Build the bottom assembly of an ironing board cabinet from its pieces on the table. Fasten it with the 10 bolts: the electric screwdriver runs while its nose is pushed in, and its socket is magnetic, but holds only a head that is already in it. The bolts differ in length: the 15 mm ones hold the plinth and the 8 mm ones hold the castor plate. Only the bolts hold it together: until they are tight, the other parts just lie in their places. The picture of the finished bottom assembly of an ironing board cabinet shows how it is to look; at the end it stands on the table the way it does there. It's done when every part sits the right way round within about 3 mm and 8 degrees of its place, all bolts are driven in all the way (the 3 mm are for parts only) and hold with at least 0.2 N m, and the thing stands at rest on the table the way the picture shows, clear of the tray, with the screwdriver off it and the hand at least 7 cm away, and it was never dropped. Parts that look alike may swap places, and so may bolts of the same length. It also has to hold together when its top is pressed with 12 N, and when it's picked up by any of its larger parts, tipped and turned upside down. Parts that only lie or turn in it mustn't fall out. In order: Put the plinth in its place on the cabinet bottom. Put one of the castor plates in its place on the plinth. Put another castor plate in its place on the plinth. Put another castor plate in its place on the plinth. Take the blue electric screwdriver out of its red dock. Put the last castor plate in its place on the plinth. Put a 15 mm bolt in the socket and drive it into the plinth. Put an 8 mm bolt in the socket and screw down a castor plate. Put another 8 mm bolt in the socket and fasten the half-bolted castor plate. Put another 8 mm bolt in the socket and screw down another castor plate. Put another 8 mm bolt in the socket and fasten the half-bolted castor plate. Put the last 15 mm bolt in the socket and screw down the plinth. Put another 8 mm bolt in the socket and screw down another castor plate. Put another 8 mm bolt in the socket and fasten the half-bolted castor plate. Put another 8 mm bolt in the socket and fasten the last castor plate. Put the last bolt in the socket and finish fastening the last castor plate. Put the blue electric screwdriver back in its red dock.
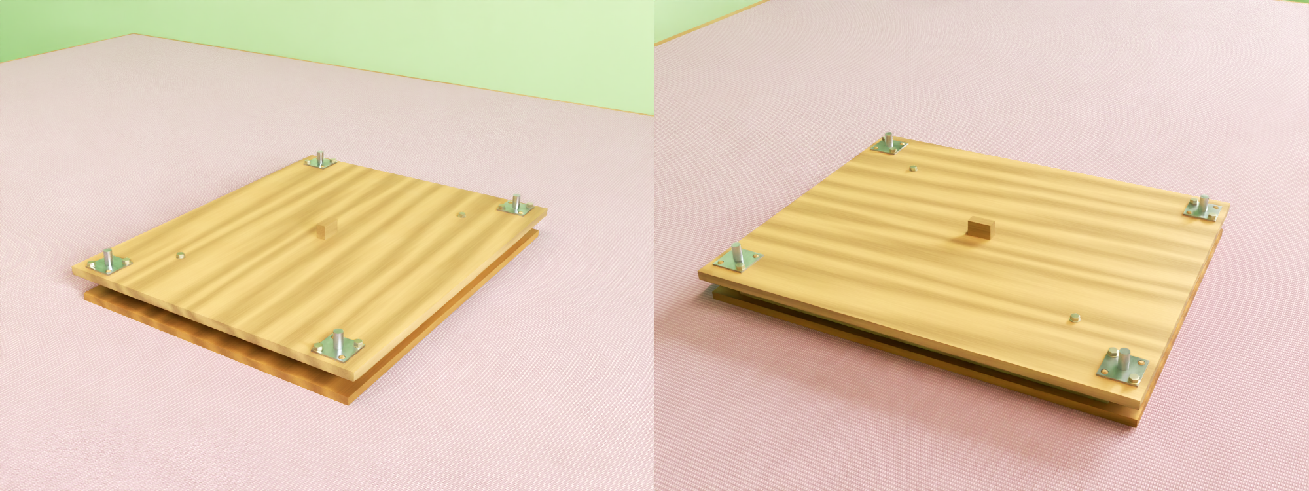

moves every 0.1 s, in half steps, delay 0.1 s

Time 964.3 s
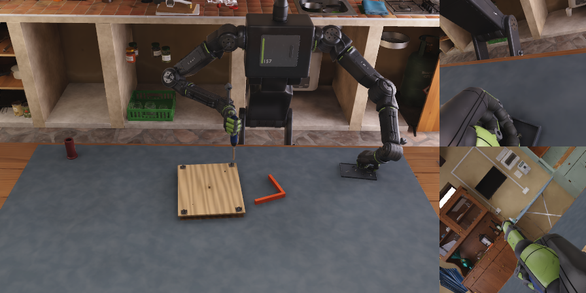C534 R531734630576497435435491425000t565595580i522545572m505544573r489541573l471545571e453731724 L667797640515598516561504421000t518461606i519448608m507457570r491460562l479460556e676721676

Lt500501500i500498500
Lt500503500i500496500m500500502l500500502
Li499496500m500500502r500500502
Ll500500501
Ll500500501
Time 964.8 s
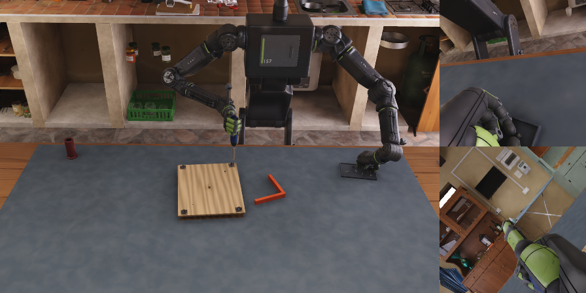C534 R531734630576497435435491425000t565595580i522545572m505544573r489541573l471545571e453731724 L667797640515598516561504421000t518463606i519443608m507457573r491460565l478460558e676721676

Lm500500501
hold
L501498502500502500500l501501501
L501498502500504500500
L499500503500508500500
L500502504500510500500
L502502503500508500500
hold
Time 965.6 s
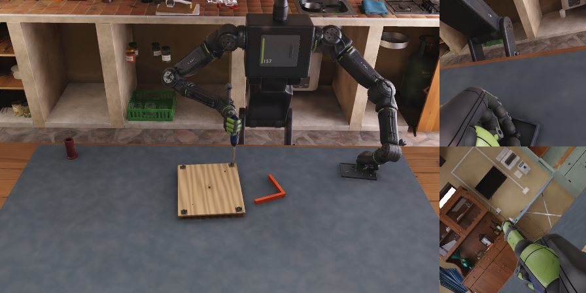C534 R531734630576497435435491425000t565595580i522545572m505544573r489541573l471545571e453731724 L667798640515598515556504417000t518464606i518443608m507457574r491460566l479461560e676721676

L499502503t500500501
hold
hold
hold
Lt499500502
hold
Lt499501502
hold
hold
hold
hold
hold
Lt499502502
hold
hold
hold
hold
hold
hold
hold
Lt499503502
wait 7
Lt500497500i501505500
Lt500496500
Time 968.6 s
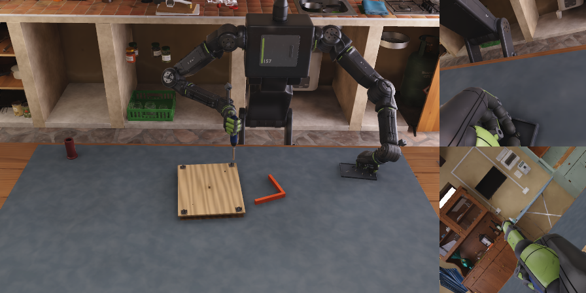C534 R531734630576497435435491425000t565595580i522545572m505544573r489541573l471545571e453731724 L667797640516598515555504417000t518463606i519444608m507457574r491460566l479461560e676721676

Li501505500
Lt500497501
Lt500502500i500501499
Lm500500499l500499499
Lt500500499i500502499r499500499
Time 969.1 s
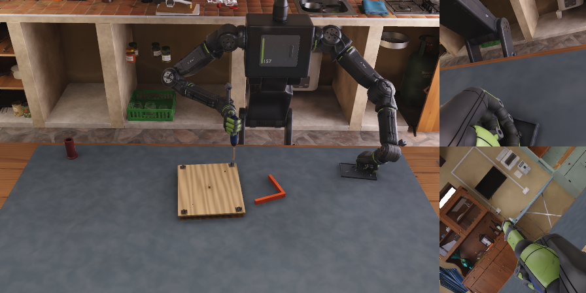C534 R531734630576497435435491425000t565595580i522545572m505544573r489541573l471545571e453731724 L667798640516598515555504417000t518461605i519448608m507457574r491460566l479461559e675721676

Lm500500498l500500499
L501500502t500500501r500500499l500500499
hold
hold
hold
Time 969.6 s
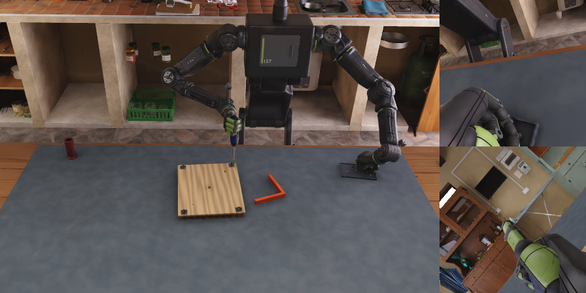C534 R531734630576497435435491425000t565595580i522545572m505544573r489541573l471545571e453731724 L667798640516598515555504417000t518461606i519448608m507457572r490460564l479461558e675721675

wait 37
L501498502i500501500
L501496502t500501500i500499500
Lt500503500i500497500
L499496503t500501500i499495500m500500501r500500501l500500501
L499496503500498500500
L499496503500496500500m500500502
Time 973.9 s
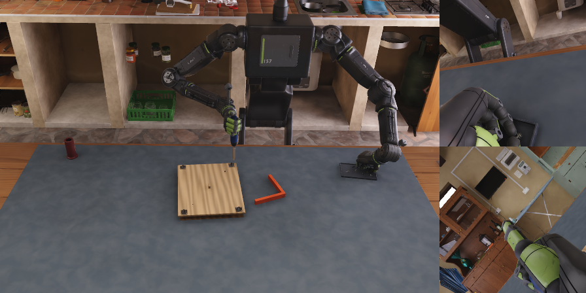C534 R531734630576497435435491425000t565595580i522545572m505544573r489541573l471545571e453731724 L667797640516598515556504417000t518463606i519444608m507457572r490460565l479461559e676721676

L501500502500496500500t500500501i500499500r500500501
L501502502500496500500
hold
Lt499501500
L501502502
